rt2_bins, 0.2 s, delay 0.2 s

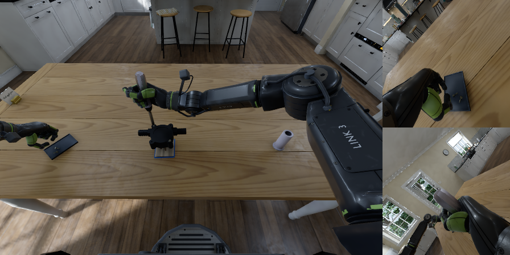R 473 212 277, -50 86 0, 86 50 5, 0, tips 35 65 102, 20 40 66, 5 39 67, -9 33 62, -22 32 59. L 470 596 42, -5 2 -100, -96 27 5, 2, tips 18 -34 106, 18 -60 108, 6 -44 74, -9 -40 66, -21 -39 59. Base. Head 0 50. Camera 101 4 588, 64 0 -77, 0 -100 0

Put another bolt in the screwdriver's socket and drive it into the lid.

0 127 129 127 128 128 128 255 128 128 128 128 128 128 128 128 128 128 128 128 128 128 128 128 128 128 128 128 128 249 128 128 128 128 128 128 128 128 128 128 128 128 128 128 128 128 128 128 128 128
